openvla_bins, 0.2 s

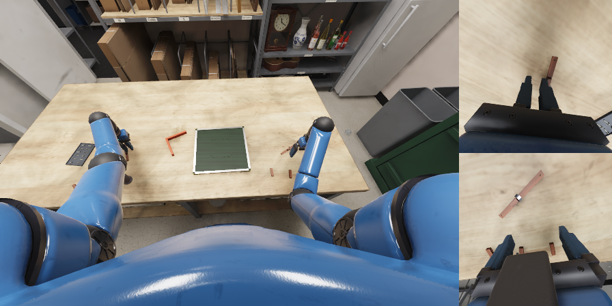R 383 4 818, 0 52 85, 100 -5 3, 94. L -572 -27 867, 1 53 85, -90 37 -22, 19. Base. Camera 767, 0 -52 -86

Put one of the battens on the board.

128 128 128 128 128 128 255 116 140 127 128 128 128 51 128 128 128
